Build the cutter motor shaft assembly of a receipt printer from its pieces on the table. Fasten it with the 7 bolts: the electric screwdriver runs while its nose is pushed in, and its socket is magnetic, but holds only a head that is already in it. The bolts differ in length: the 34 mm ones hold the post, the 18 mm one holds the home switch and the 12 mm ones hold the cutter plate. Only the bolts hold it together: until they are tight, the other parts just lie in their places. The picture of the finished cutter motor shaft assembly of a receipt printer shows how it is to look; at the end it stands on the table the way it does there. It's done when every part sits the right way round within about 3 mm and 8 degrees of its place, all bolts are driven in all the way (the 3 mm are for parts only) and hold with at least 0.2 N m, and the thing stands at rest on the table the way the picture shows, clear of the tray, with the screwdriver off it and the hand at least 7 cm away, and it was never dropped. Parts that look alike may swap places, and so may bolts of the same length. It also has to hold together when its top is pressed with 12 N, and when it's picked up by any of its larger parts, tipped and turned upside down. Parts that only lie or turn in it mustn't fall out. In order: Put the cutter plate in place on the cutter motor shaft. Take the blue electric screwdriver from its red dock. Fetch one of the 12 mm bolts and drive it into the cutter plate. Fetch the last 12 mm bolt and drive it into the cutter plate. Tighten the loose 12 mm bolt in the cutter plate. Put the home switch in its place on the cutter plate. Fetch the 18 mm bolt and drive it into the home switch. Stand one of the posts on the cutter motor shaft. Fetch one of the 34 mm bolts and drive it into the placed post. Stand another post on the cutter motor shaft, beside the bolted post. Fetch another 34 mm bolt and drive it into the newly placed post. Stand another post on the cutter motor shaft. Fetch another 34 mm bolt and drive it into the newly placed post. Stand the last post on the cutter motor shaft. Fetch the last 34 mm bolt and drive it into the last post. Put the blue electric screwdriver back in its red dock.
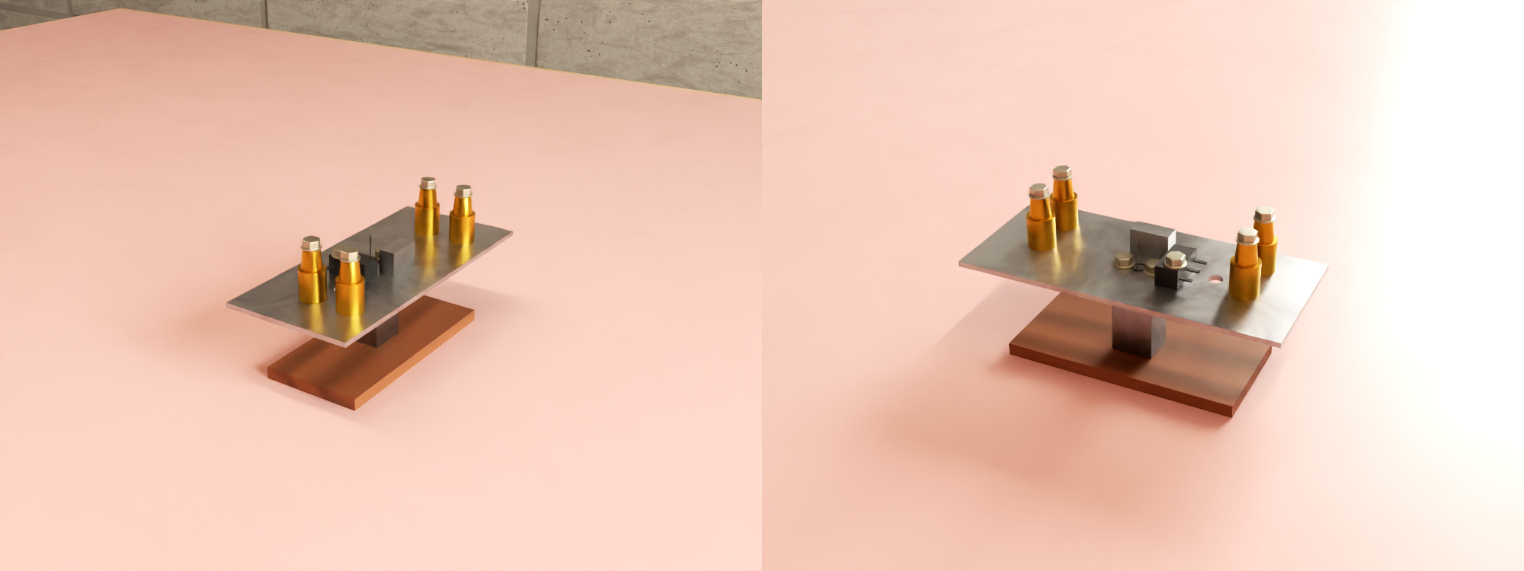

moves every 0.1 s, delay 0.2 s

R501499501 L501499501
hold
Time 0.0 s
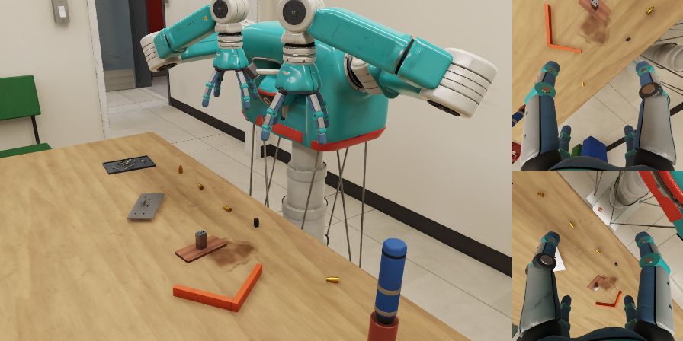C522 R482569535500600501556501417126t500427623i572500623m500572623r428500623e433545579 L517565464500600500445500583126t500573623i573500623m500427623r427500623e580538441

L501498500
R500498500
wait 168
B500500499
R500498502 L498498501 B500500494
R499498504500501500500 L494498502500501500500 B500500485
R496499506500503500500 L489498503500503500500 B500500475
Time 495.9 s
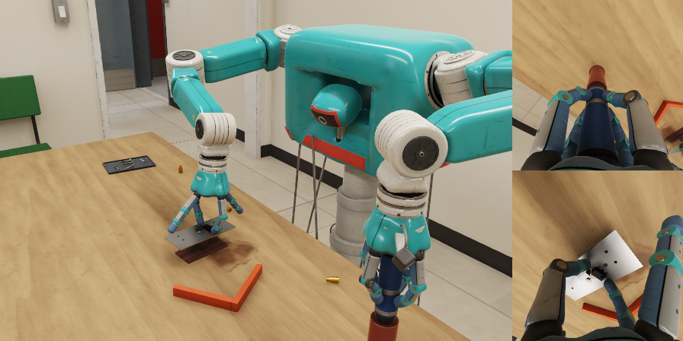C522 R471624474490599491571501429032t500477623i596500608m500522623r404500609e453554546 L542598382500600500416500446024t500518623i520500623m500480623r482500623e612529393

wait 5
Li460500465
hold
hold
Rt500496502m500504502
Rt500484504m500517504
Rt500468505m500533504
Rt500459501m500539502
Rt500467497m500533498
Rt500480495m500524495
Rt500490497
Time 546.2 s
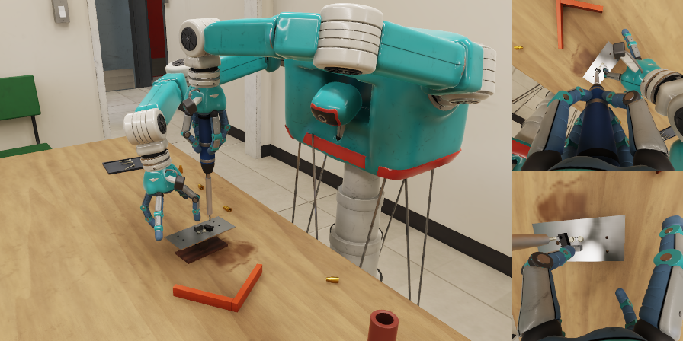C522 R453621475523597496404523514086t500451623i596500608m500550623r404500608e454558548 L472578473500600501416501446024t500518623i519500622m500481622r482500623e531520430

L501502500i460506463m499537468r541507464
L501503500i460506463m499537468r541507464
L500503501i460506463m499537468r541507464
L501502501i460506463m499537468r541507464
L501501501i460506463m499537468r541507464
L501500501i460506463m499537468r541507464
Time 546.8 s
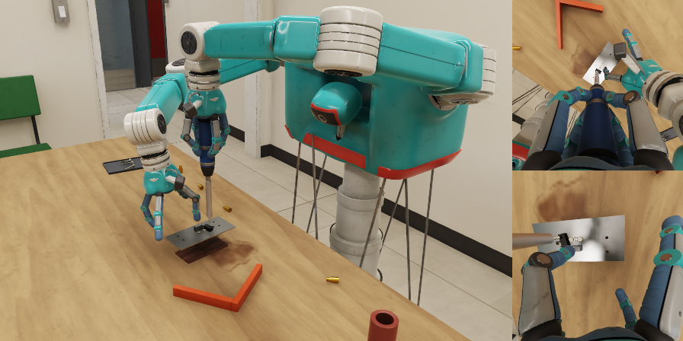C522 R453621475523597496404523514086t500451623i596500608m500550623r404500608e454558548 L472580473500600501416501446024t500518623i519500622m500481622r482500623e531521430

L501500501i460506463m499537468r541507464
L501500500i460506463m499537468r541507464
L501500500i460506463m499537468r541507464
L501501499i460506463m499537468r541507464
L501502499i460506463m499537469r541507464
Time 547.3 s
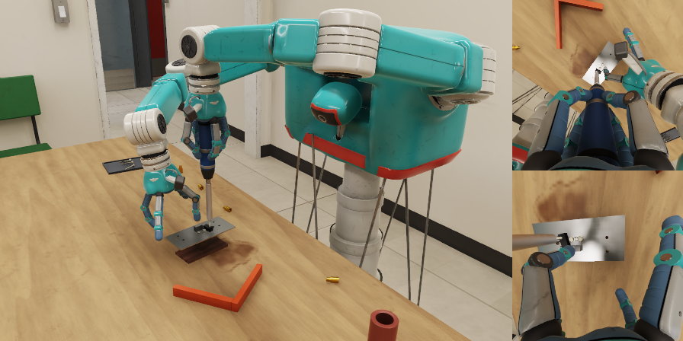C522 R453621475523597496404523514086t500451623i596500608m500550623r404500608e454558548 L472581473500600501416501446024t500518623i519500622m500481622r482500623e531522430

Li460506463m499537469r541507464
L501499500i460506463m499537469r541507464
L501499501i460506463m499537469r541507464
L501500501i460506463m499537469r541507464
L501500501i460506463m499537469r541507464
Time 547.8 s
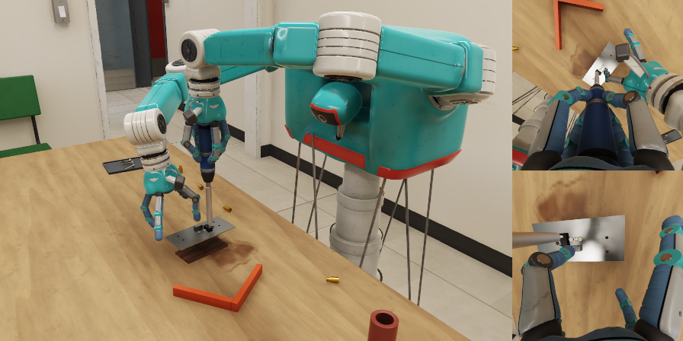C522 R453621475523597496404523514086t500451623i596500608m500550623r404500608e454558548 L472583473500600501416501446024t500518623i519500622m500481622r482500623e531523430

L501500501i460506463m499537469r541507464
L501500501i460506463m499537469r541507464
Li460506463m499537469r541507464
Li460506463m499537469r541507464
Li460506463m499537469r541507464
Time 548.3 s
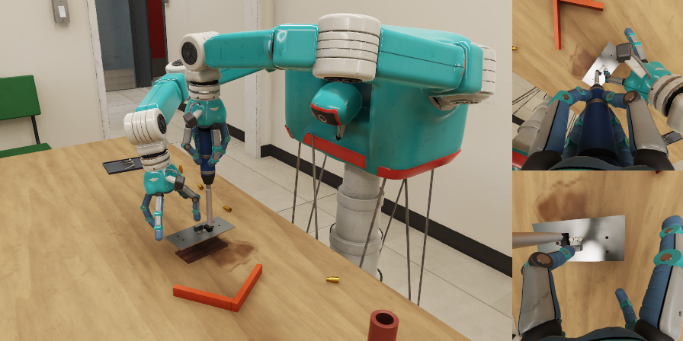C522 R453621475523597496404523514086t500451623i596500608m500550623r404500608e454558548 L472584473500600501416501446024t500518623i519500622m500481622r482500623e531523430

Li460506463m499537469r541507464
Li460506463m499537469r541507464
Li460506463m499537469r541507464
Li460506463m499537469r541507464
Li460506463m499537469r541507464
Li460506463m499537469r541507464
Li460506463m499537469r541507464
Li460506463m499537469r541507464
Li460507463m499537469r541507464
Li460507463m499537469r541507464
Li460507463m499537469r541507464
Li460507463m499537469r541507464
Li460507463m499537469r541507464
Li460507463m499537469r541507464
Li460507463m499537469r541507464
Li460507463m499537469r541507464
Li460507463m499537469r541507464
Li460507463m499537469r541507464
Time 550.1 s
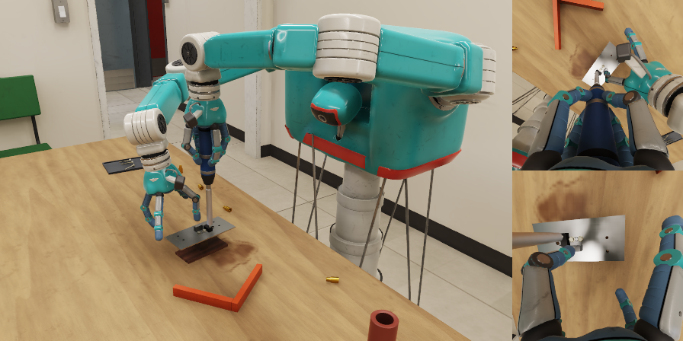C522 R453621475523597496404523514086t500451623i596500608m500550623r404500608e454558548 L472584473500600501416501446024t500518623i519500622m500481622r482500623e531523430

Li460507463m499537469r541507464
Li460507463m499537469r541507464
Li460507463m499536469r541507464
Li460507463m499536469r541507464
Li460507463m499536469r541507464
Li460507463m499537469r541507464
Li460507463m499536469r541507464
Li460507463m499536469r541507464
Li460507463m499536469r541507464
Li460507463m499536469r541507464
Li460507463m499536469r541507464
Li460507463m499536469r541507464
Li460507463m499536469r541507464
Li460507463m499536469r541507464
Li460507463m499536469r541507464
Li460507463m499536469r541507464
Li460507463m499536470r541507464
Li460507463m499536470r541507464
L501500500i460507463m499536470r541507464
L501502500i460507463m499536470r541507464
L501503501i460507463m499536470r541507464
L501504501i460507463m499536470r541507464
Li460507464m499536470r541507464
L501503500i460507464m499536470r541507464
L501504500i460507464m499536470r541507464
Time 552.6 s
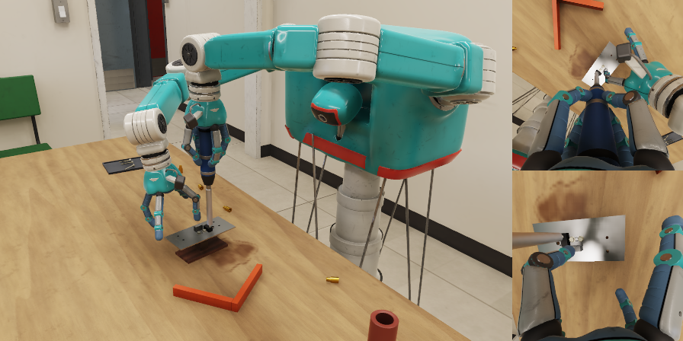C522 R453621475523597496404523514086t500451623i596500608m500550623r404500608e454558548 L472585473500600501416500446024t500517623i519500622m500480622r482500623e531524430

Li460507464m499536470r541507464
Li460507464m499536470r541507464
L501504501i460507464m499536470r541507464
Li460507464m499536470r541507464
L501504500i460507464m499536470r541507464
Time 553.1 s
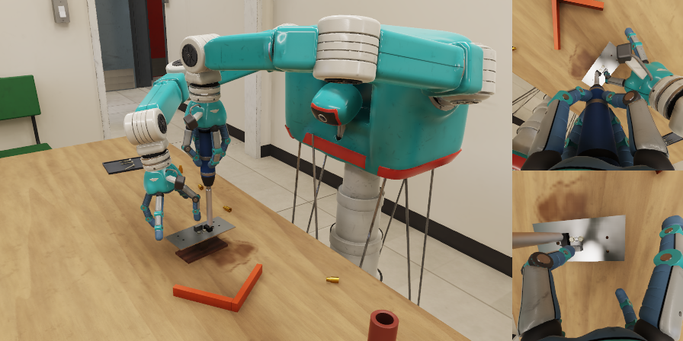C522 R453621475523597496404523514086t500451623i596500608m500550623r404500608e454558548 L472585473500600501416500446024t500517623i519500622m500480622r482500623e531524430

L501504500i460507464m499536470r541507464
Li460507464m499536470r541507464
L501504500i460507464m499536470r541507464
Li460507464m499536470r541507464
Li460507464m499536470r541507464
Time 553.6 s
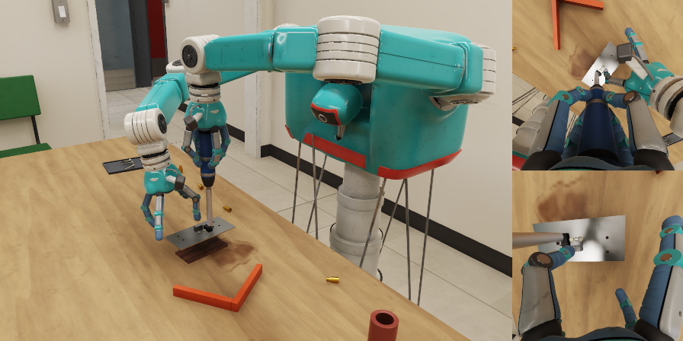C522 R453621475523597496404523514086t500451623i596500608m500550623r404500608e454558548 L472585473500600501416500446024t500517623i519500622m500480622r482500623e531524430

Li460507464m499536470r541507464
Li460507464m499536470r541507464e499507499
L501504500i460507464m499536470r541507464
L501506500t500470480i460507464m499536470r541507464
L501507500i460507464m499536470r541507464
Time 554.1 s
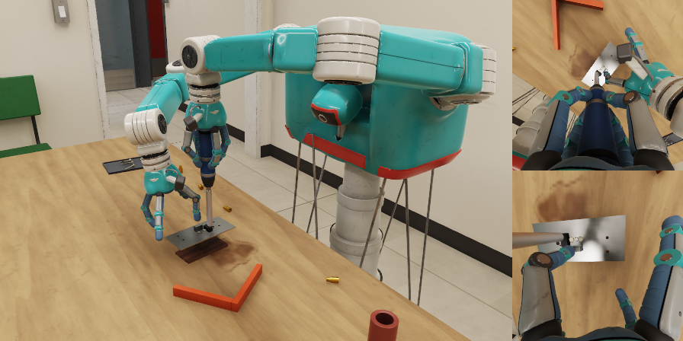C522 R453621475523597496404523514086t500451623i596500608m500550623r404500608e454559548 L472586473500600501416500446024t500517623i519500622m500481622r482500623e530525429

L501508500i460507464m499536470r541507464
L501508500t500471481i460507464m499536470r541507464
L501509500i460507464m499536470r541507464
L501509500t500471480i460507463m499536470r541507463
L501509500t500469477i460500467m500540467r541500464
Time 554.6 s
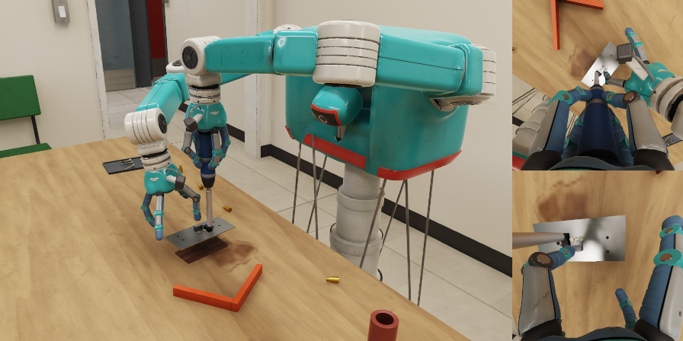C522 R453621475523597496404523514086t500451623i596500608m500550623r404500608e454559548 L472586473499600501416500446024t500517623i519500622m500480622r482500623e530525429

hold
L501510500i460500466
hold
hold
hold
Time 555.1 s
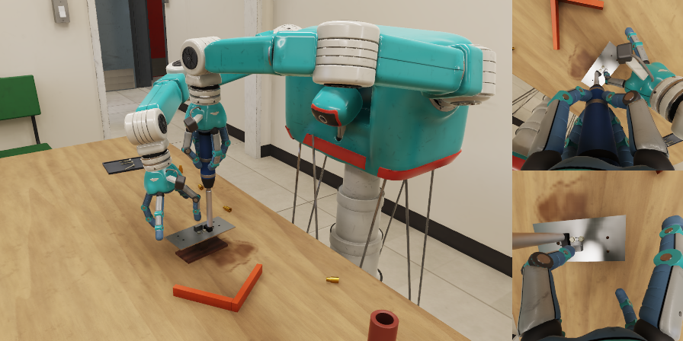C522 R453621475523597496404523514086t500451623i596500608m500550623r404500608e454559548 L472586473499600501416500446023t500517623i519500622m500480622r482500623e530526430

hold
hold
hold
hold
L501509500
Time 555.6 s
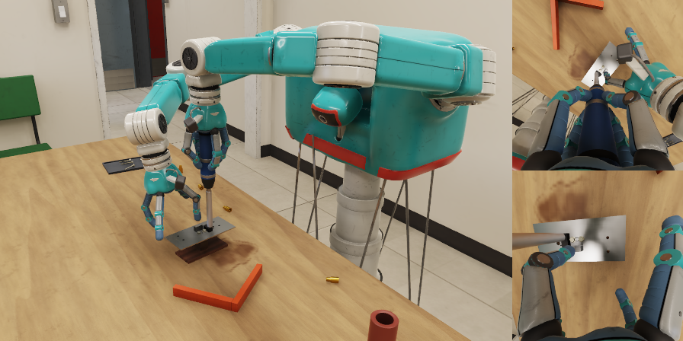C522 R453621475523597496404523514086t500451623i596500608m500550623r404500608e454559548 L472586473499600501416500446023t500517623i519500622m500480622r482500623e530526430

L501510500
hold
hold
hold
hold
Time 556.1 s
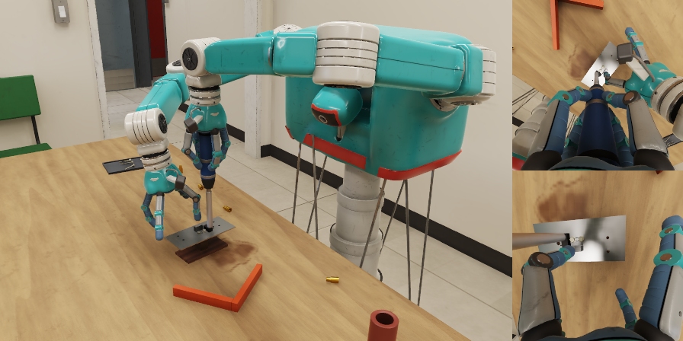C522 R453621475523597496404523514086t500451623i596500608m500550623r404500608e454559548 L472587473499600501416500446023t500517623i519500622m500480622r482500623e530526430

hold
hold
hold
hold
hold
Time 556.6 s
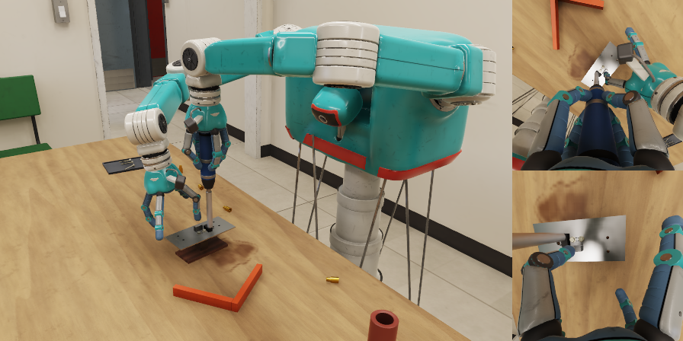C522 R453621475523597496404523514086t500451623i596500608m500550623r404500608e454559548 L472587473499600501416500446023t500517623i519500622m500480622r482500623e530526430

hold
hold
hold
Le499511497
L501508500
